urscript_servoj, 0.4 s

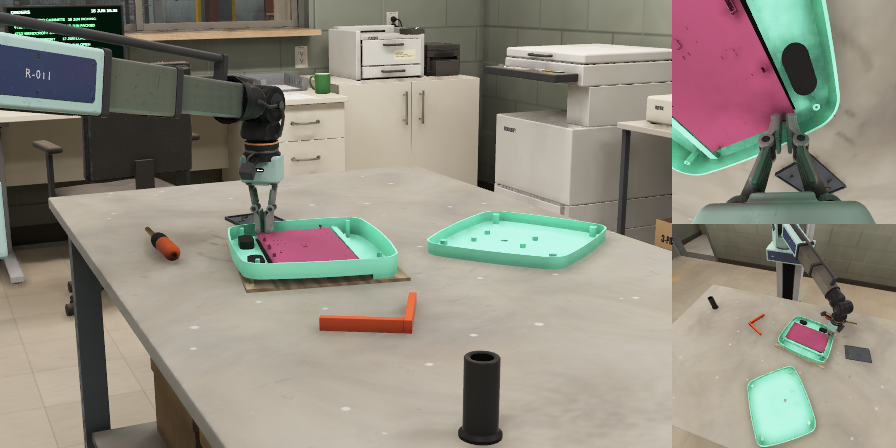R joints -37 80 158 158 -1 -80 -19, 661 453 43, 0 0 -100, -83 56 0, 5. Torso joints 675. Base. Camera 56 -1239 473, 40 89 -23, 91 -41 -1
servoj([-0.6424, 1.3961, 0.158, 0.158, -0.0133, -1.3929, -0.3293])
rq_move(242)
set_torso([0.675])
set_base([0.000, 0.000, 0.0000])

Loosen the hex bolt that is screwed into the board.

servoj([-0.6422, 1.3940, 0.159, 0.159, -0.0135, -1.3939, -0.4433])
rq_move(243)
set_base([0.000, 0.000, 0.0004])
